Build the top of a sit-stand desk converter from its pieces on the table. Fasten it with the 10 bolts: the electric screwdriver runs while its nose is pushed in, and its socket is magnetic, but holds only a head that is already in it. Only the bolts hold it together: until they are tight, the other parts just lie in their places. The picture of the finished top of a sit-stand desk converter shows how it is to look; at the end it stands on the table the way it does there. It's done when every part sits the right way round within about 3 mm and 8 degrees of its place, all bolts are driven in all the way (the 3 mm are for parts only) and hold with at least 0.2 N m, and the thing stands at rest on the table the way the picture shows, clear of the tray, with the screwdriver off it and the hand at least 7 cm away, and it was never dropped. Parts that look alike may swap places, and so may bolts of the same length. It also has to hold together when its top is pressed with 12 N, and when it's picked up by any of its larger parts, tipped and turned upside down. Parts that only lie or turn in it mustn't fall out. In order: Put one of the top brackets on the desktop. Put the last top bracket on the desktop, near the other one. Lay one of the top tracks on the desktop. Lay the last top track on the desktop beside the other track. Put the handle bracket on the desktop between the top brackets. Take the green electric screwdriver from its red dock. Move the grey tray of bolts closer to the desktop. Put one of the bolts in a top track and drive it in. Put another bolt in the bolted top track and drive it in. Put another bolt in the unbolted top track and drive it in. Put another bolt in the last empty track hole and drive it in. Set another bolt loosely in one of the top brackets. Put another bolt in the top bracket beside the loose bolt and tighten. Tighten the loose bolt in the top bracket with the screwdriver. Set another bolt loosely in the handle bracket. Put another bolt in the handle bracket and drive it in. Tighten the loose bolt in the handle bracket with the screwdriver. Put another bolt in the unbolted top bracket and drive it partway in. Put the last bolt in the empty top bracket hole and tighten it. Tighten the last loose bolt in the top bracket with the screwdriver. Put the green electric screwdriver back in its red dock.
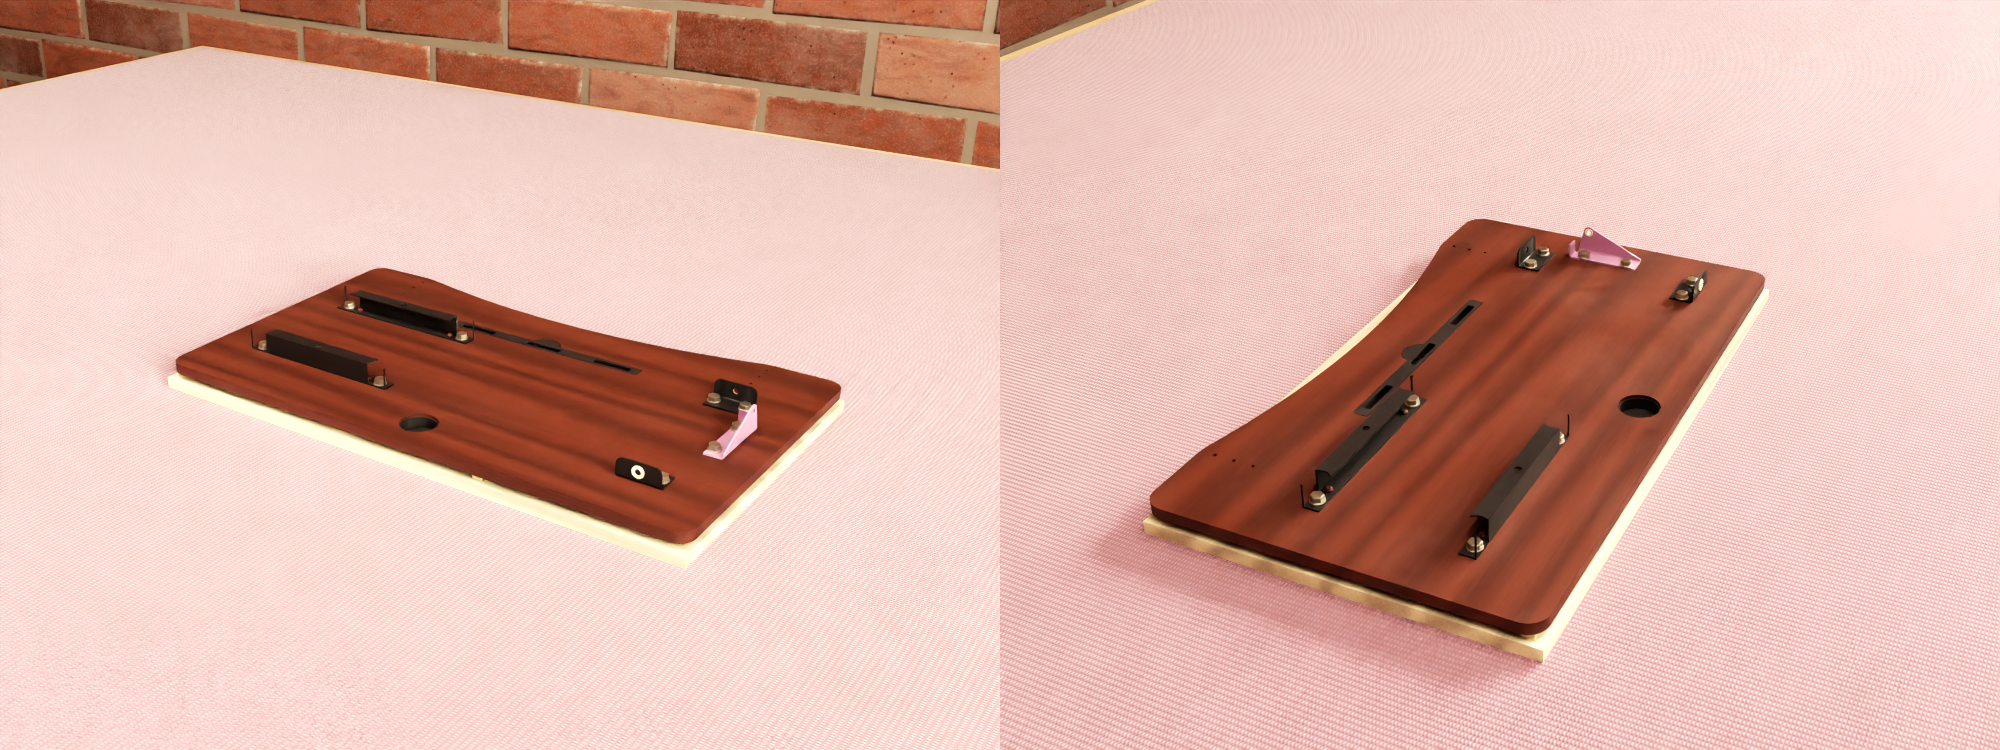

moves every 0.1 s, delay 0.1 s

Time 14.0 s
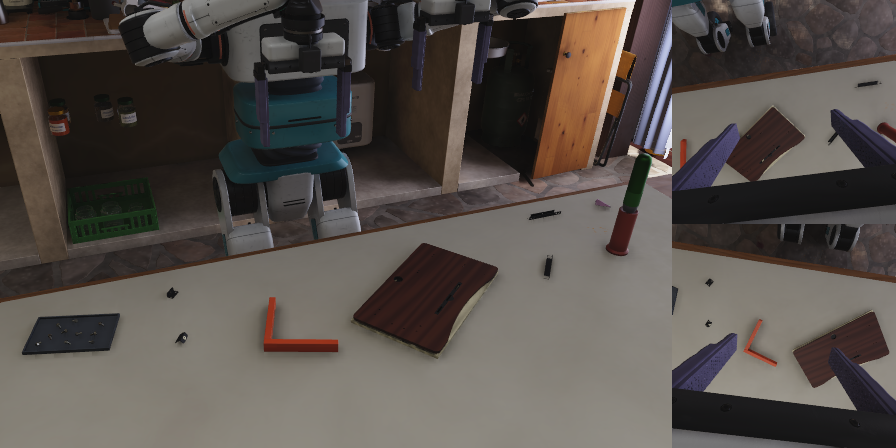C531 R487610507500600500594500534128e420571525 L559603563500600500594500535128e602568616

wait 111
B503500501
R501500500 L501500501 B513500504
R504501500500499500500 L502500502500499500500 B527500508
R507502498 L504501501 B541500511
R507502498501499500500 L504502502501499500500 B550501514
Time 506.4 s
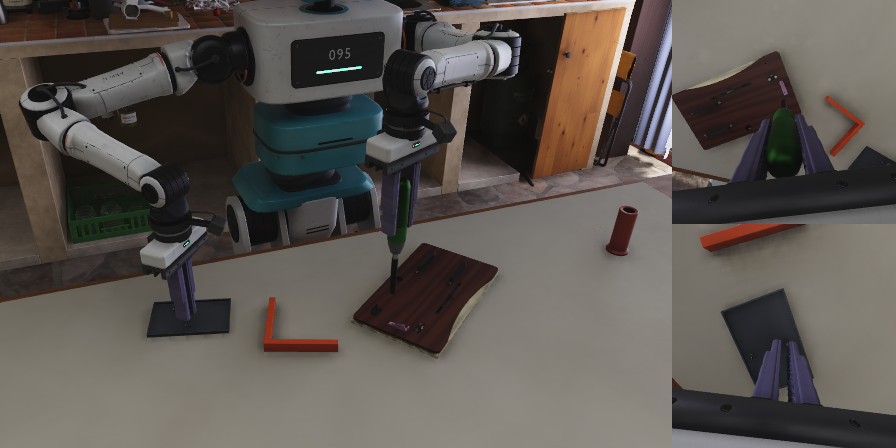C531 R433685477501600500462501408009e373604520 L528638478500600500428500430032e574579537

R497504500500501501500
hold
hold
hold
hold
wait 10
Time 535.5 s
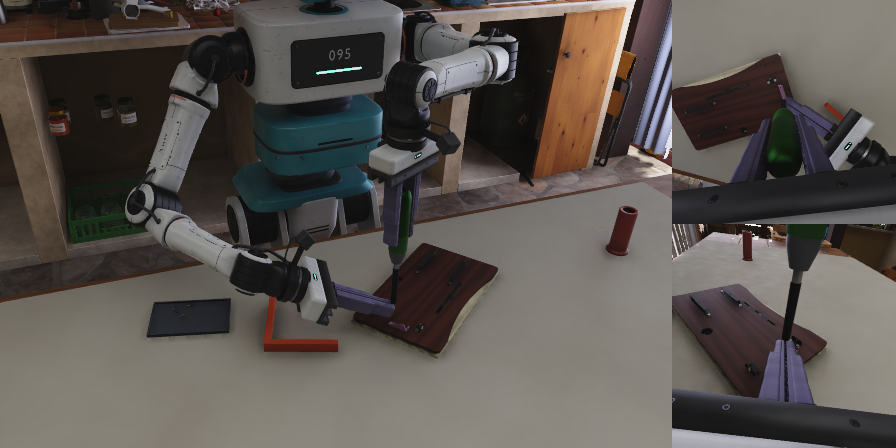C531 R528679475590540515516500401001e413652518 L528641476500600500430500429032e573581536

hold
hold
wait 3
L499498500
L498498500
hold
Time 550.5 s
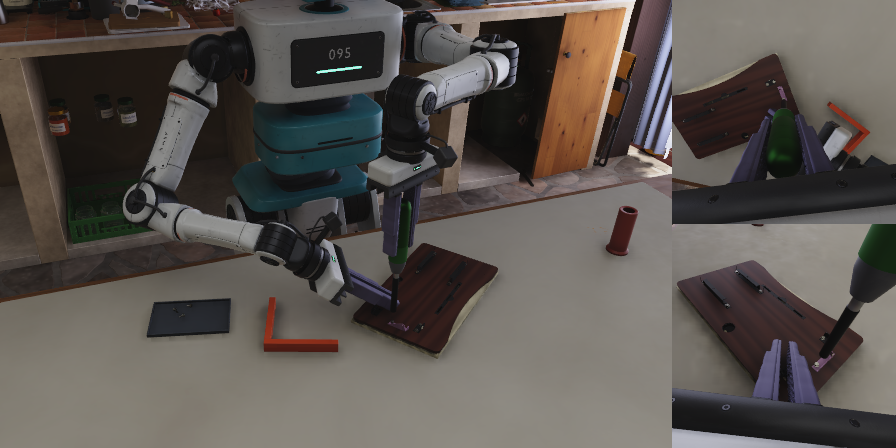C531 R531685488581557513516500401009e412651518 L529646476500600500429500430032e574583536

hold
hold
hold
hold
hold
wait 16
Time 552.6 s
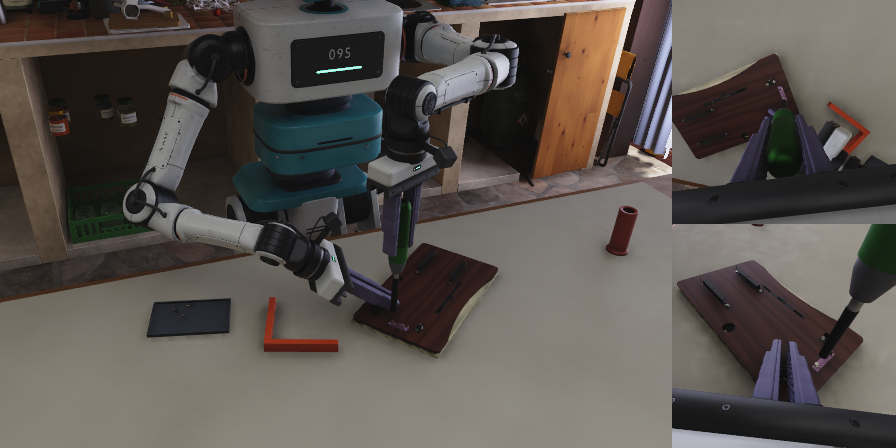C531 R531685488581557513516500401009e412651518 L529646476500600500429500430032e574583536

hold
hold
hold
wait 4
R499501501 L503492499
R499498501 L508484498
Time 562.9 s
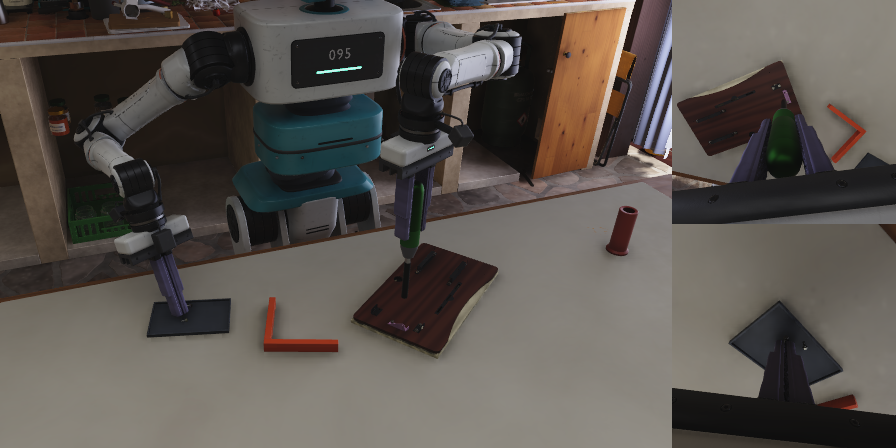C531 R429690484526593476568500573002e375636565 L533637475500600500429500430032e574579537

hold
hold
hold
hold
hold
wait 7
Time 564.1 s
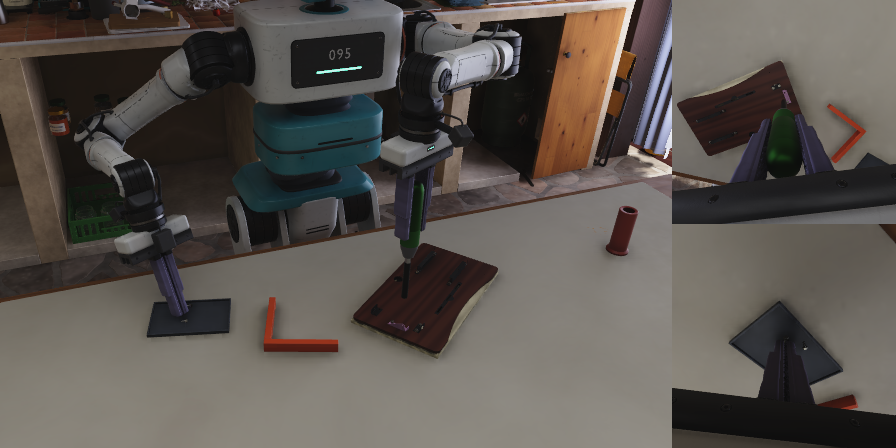C531 R429690484526593475568500573002e375636565 L533637475500600500429500430032e574579537

hold
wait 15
R500501500500499500492
R500500500
R500498500
R500493500
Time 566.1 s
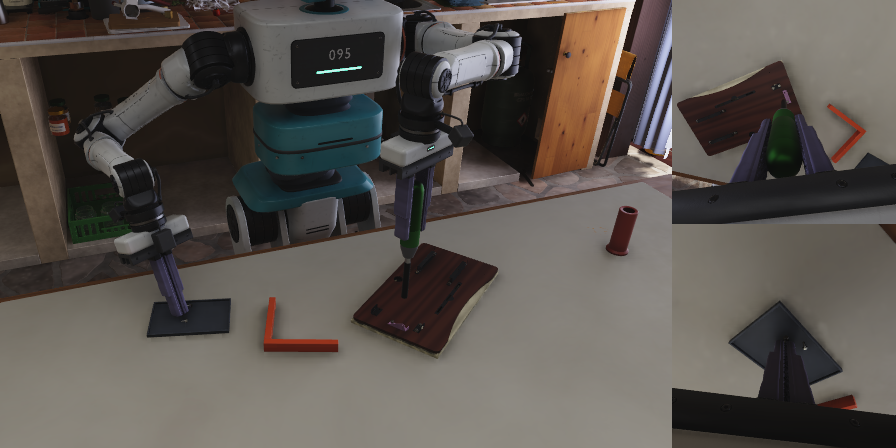C531 R429690484526593476568500574002e375636565 L533637475500600500429500430032e574579537

R501487500500499500500
R505483499499495500500
R509482499499489501500
R516485497497480502500
R523490496495472502500e492486475
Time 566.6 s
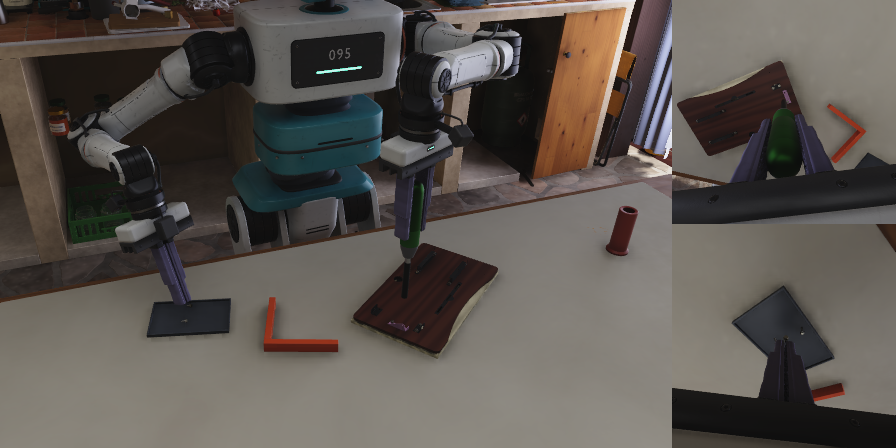C531 R432682483528593477558502581002e374634561 L533637475500600500429500430032e574579537

R528495496493466501500
R531498496492462500500
R533500495490461500500
R533500495489460499500
R533500496489460498500
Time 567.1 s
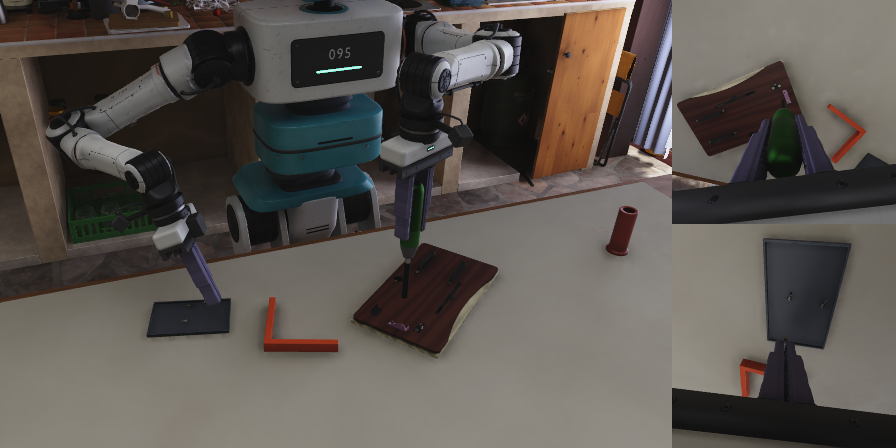C531 R449680481538592487492517598002e371626545 L533637475500600500429500430032e574579537

R533500496488461497500
R534500495486462496500
R534500495486462495500
R534500495485462494500
R534500496485462493500
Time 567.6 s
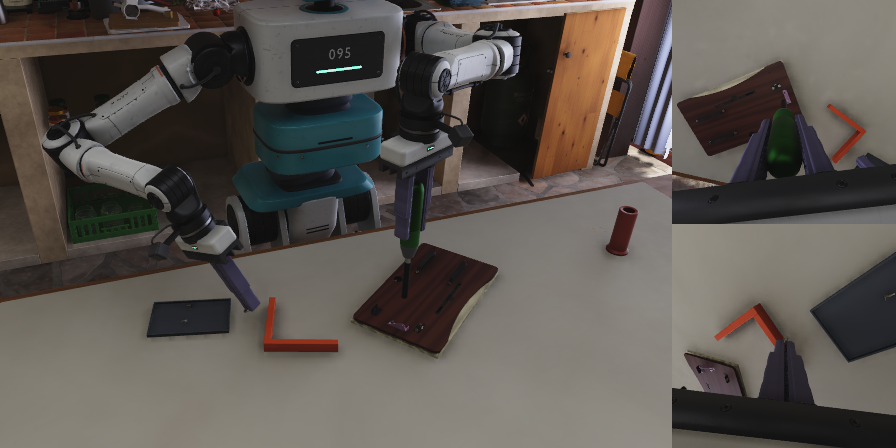C531 R467680478548588498431539561002e375625528 L533637475500600500429500430032e574579537

R534500496484463493500
R534499496483464492500
R533499496482464491500
R532500496481464490500
R532500495480465489500
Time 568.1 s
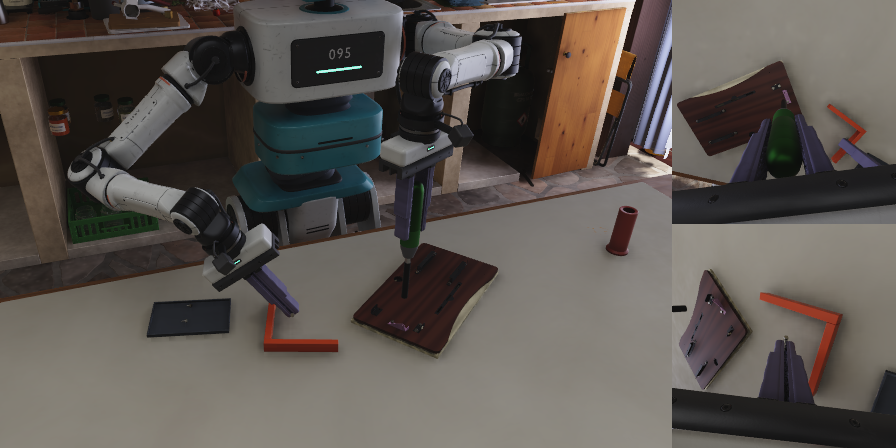C531 R485681475558581510420559488002e389635519 L533637475500600500429500430032e574579537

R532500495480466489500
R532499495479467488500
R533499495479468487500
R532499496478468486500e530511491
R532500496477468485500
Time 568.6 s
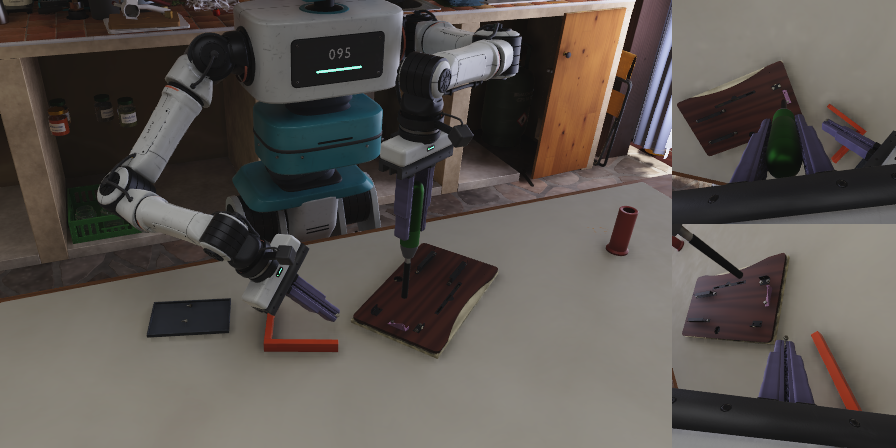C531 R505680472566572521470552420002e407642510 L533637475500600500429500430032e574579537

R532499495477470484500
R532499495477471484500
R530499496478473484500
R528499498480476485500
R526499501484482488500
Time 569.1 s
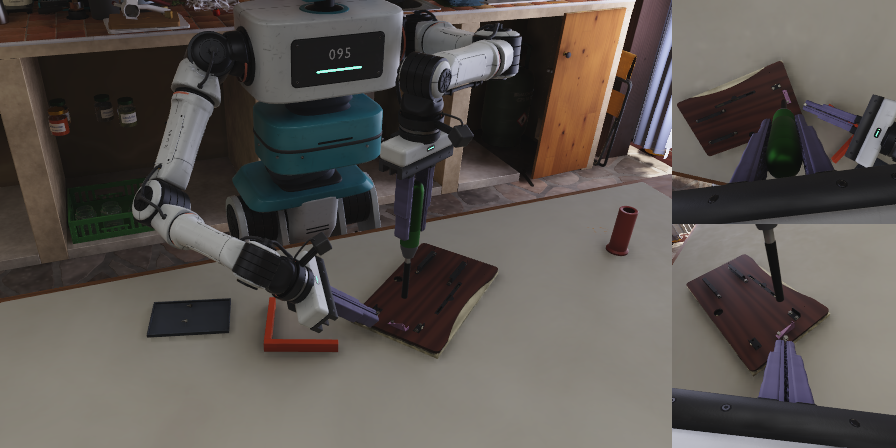C531 R521680470572563530525518405002e421644505 L533637475500600500429500430032e574579537

R523498503489488492500
R519498504494494496500
R514499505497498498500
R509499503
R506499502
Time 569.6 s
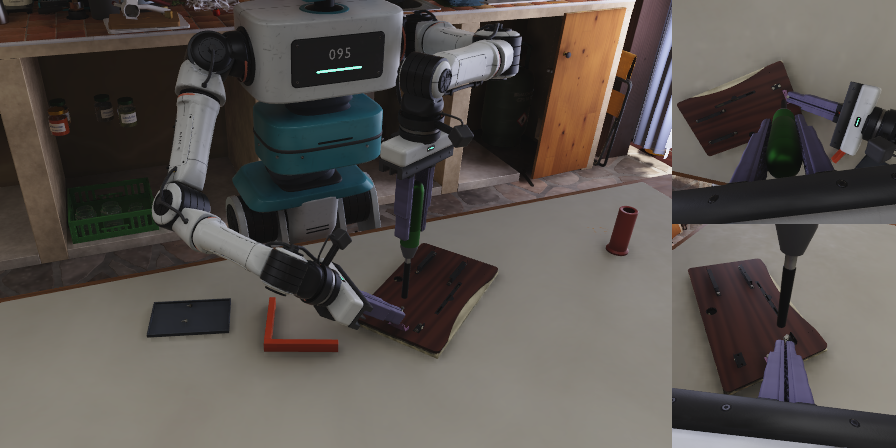C531 R532679471573560533541500409002e430644503 L533637475500600500429500430032e574579537

R503499501
hold
hold
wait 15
L500500500
L501500499
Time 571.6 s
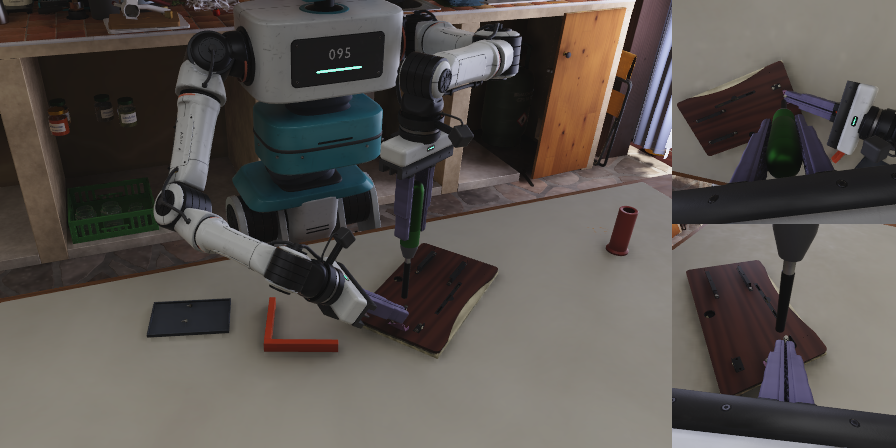C531 R533679472573560533541500409002e431644503 L533637475500600500429500430032e574579537

L501501497
L501502496
L501503496
L502503496
R500499500 L501503498
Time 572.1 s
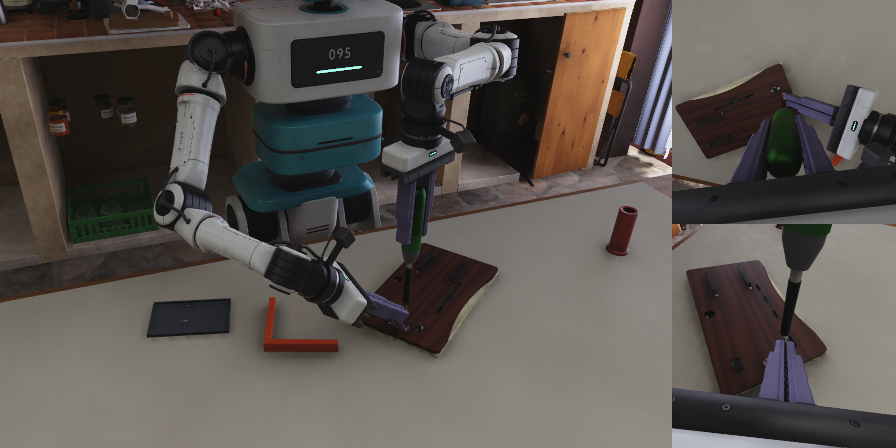C531 R533679472573560533541500409002e431644503 L534639473500600500429500430032e573580536

L500502499
L500502500
hold
L501501500
hold
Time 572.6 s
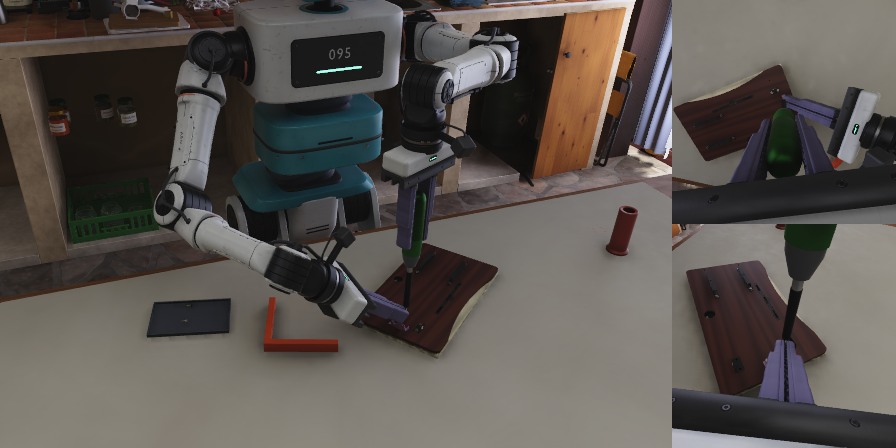C531 R533679471573560533541500409002e431644503 L534641472500600500429500430032e573581536

L500500500
L500500501
hold
hold
hold
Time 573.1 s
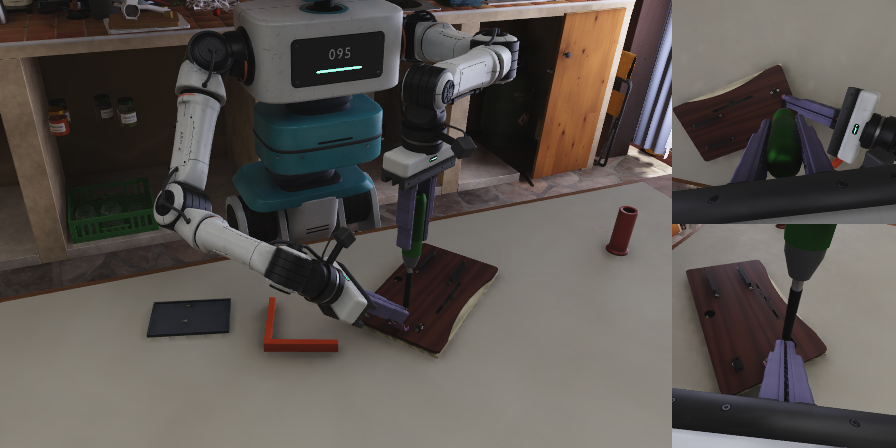C531 R533679472573560533541500409002e431644503 L534641472500600500429500430032e573581536

L500500500
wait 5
L500500500500504499500
L500500500500509499500
L501500500500516500500
L501500500500524500500
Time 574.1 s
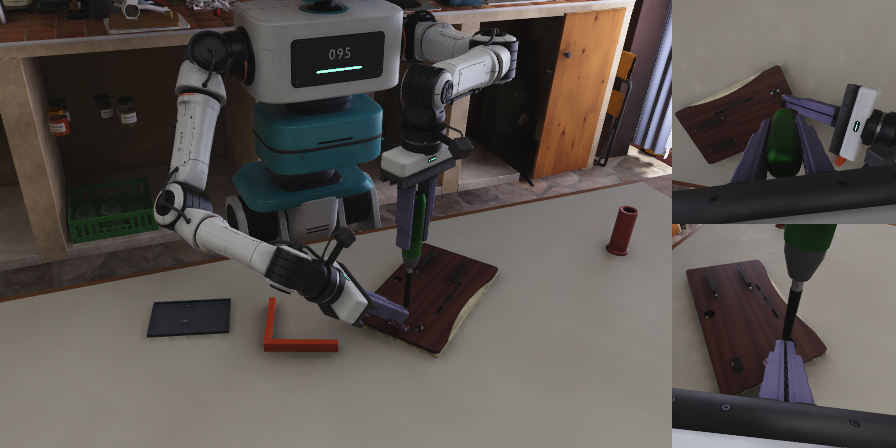C531 R533679472573560533541500409002e431644503 L534641472500600500424500435032e573581536

L501501500499530500500
L500501500499534500500
L500499500500526500500
L500499500500511499500
L500500500499493499500
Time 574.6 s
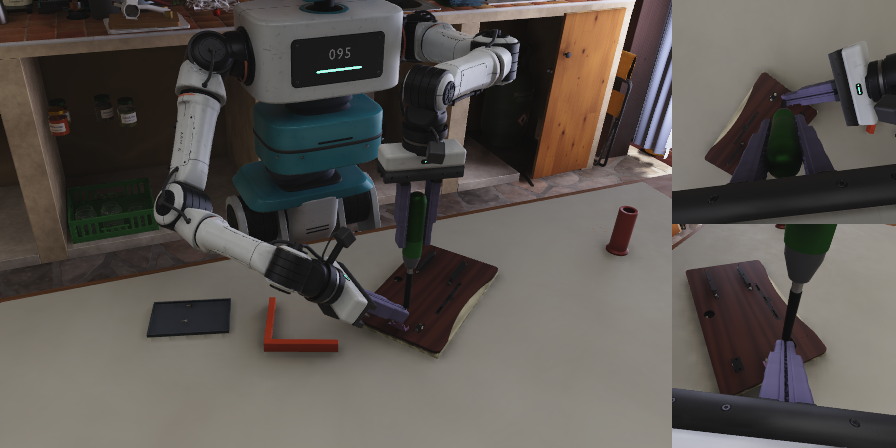C531 R533679472573560533541500409001e431644503 L534641472500600500401500483032e573581536

L500500500500477500500
L500499499500465500500
L499499500500459499500
L499499500499457499500
L500500500499456500500
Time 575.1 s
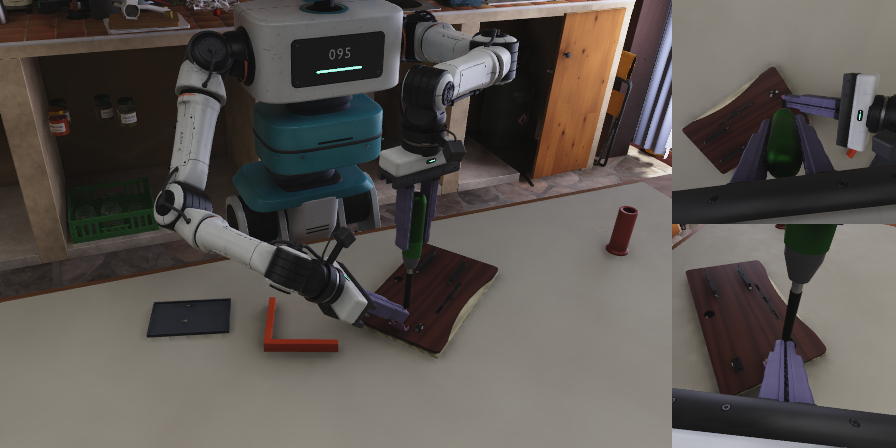C531 R533679472573560533541500409001e431644503 L534641472500600500426500433032e573581536

L501500499500458500500
L500500499500462500500
L499500500500474499500
hold
L500499500500508500500
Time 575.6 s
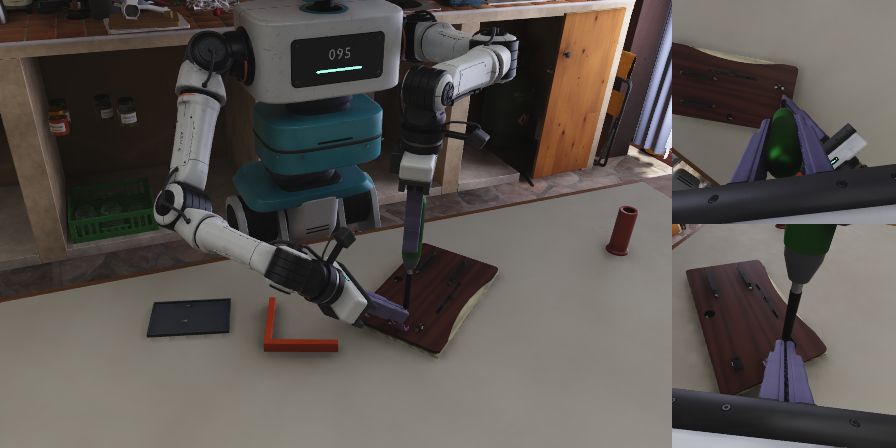C531 R533679472573560533541500409001e431644503 L534641472500600500479500402032e573580536

L501499500500524500500
L501499500500532500500
L500500501499532500500
L500500500499526500500
L500499500500518500500
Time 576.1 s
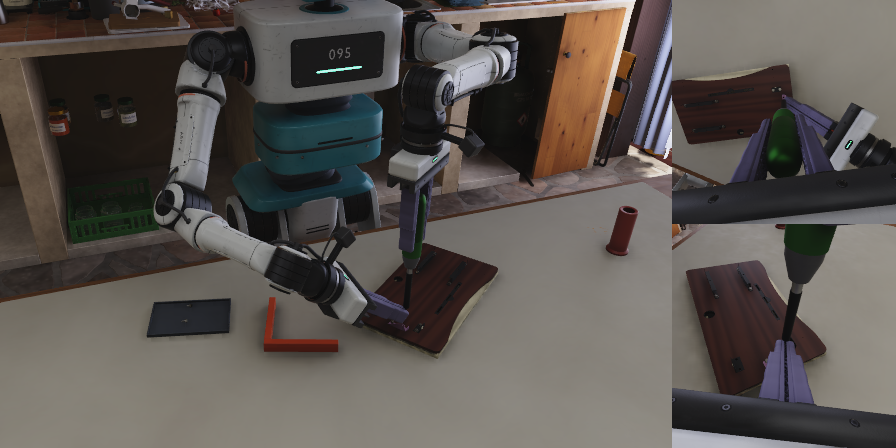C531 R533679471573560533541500409001e431644503 L534641472500600500442500419032e573581536

L500499500500510500500
hold
hold
hold
hold
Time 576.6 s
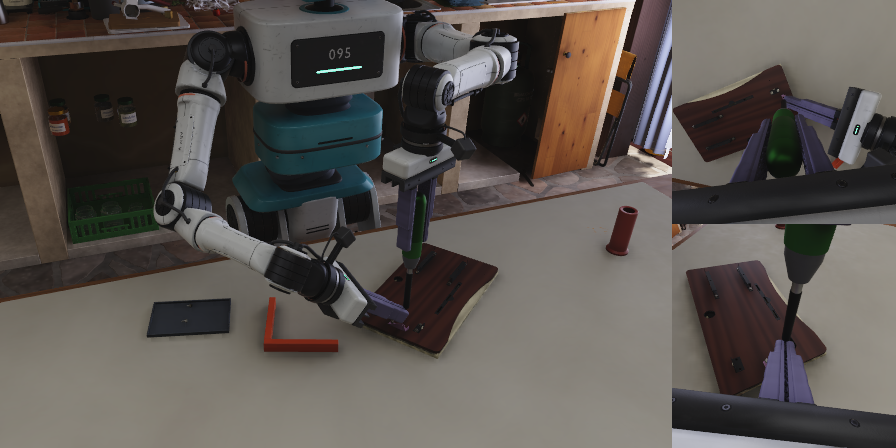C531 R533679472573560533541500409001e431644503 L534641472500600500428500430032e573581536

hold
hold
hold
L499499500
L498498499
hold
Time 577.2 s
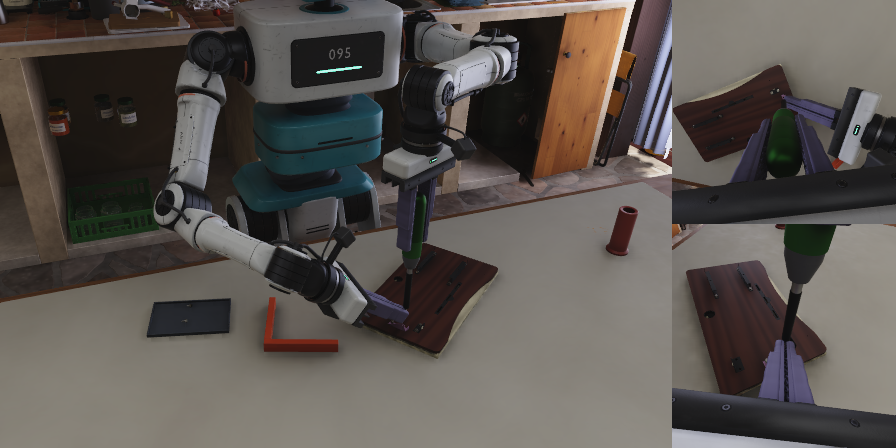C531 R533679472573560533541500409002e431644503 L534641472500600500429500430032e573581536

L498498499
R500500501 L498498499
hold
hold
hold
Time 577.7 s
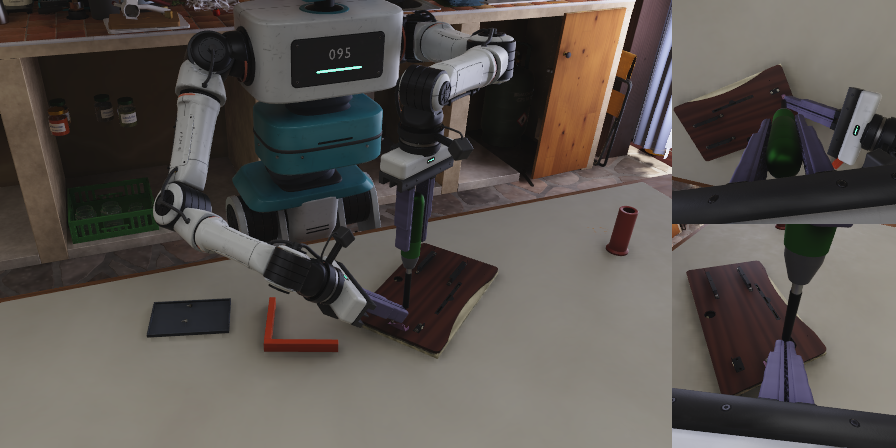C531 R532679471573560533541500409002e431644503 L533641472501600501429501430032e572581536

hold
hold
hold
hold
hold
R501501501500500500514
R501501501500500500508
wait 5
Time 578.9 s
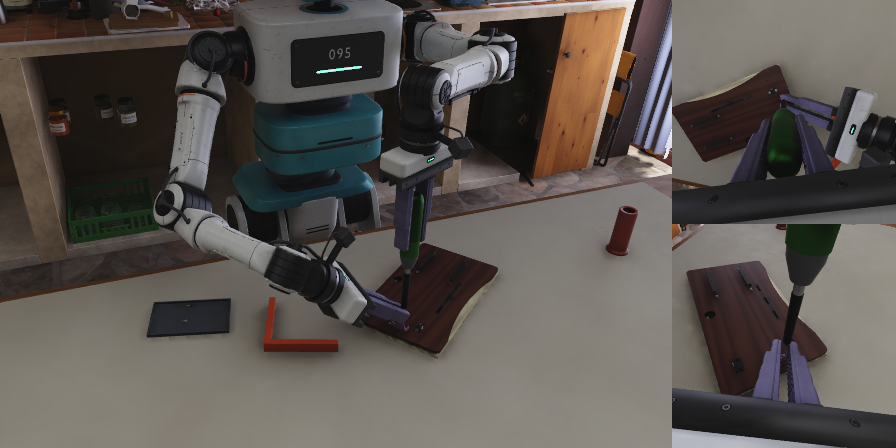C531 R533679472573560533541500409009e431644503 L533641472500600500428500430032e572581536

hold
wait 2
R499500499
R498500499
R496501498
R493502496
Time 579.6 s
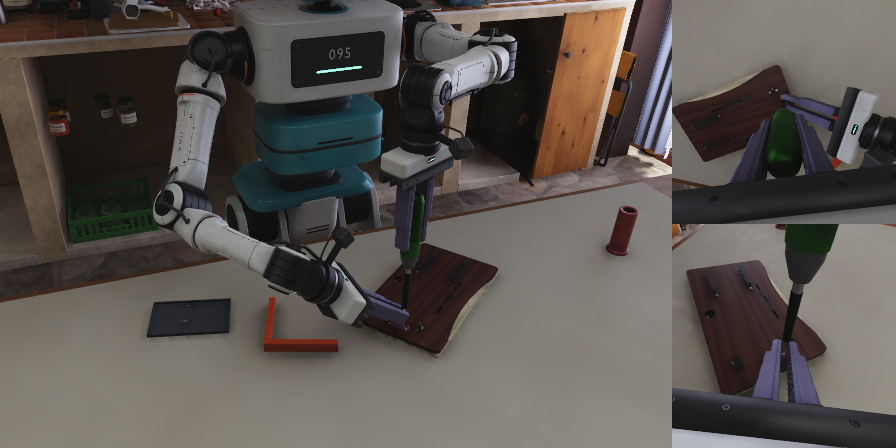C531 R532679471573560533541500409009e431644503 L533641472500600500429500430032e572581536

R491502493
R493502490
R497501488
R504501488 L500501500
R511502490 L500503501
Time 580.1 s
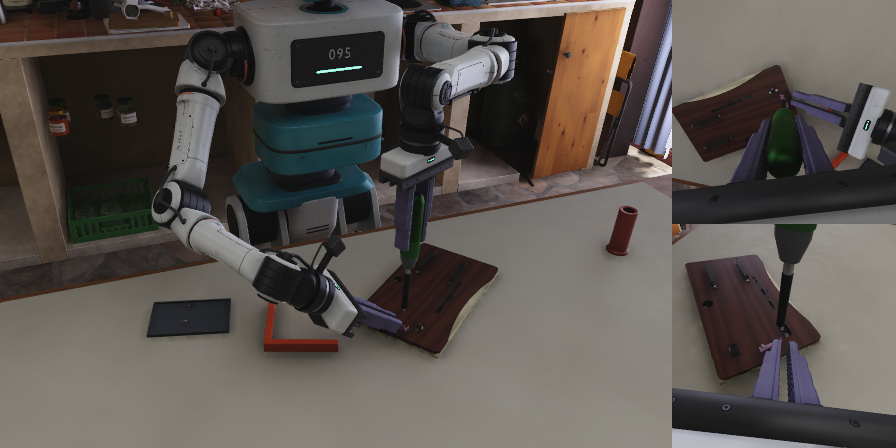C531 R530680466573559533541500409009e432642501 L533641472500600500428500430032e572581536

R517503493500500500500 L501505501
R521504497500500499500 L502507501
R523504500 L501508502
R522504502 L501509502
R517504503500500499500 L501508501
